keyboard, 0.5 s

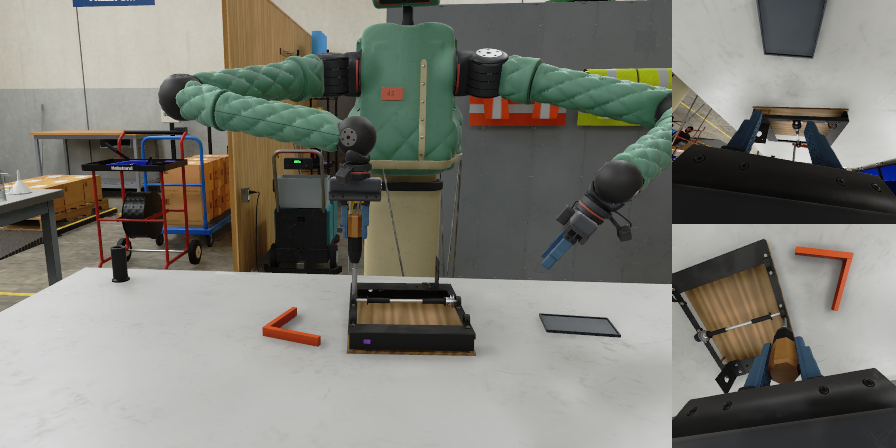R 41 272 1163, -1 100 -2, -99 0 10, 30. L 456 321 1127, -53 82 20, -36 -1 -93, 60. Camera 475, 0 21 98, 100 0 0

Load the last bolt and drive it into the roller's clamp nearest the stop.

R> a2 f1 x10
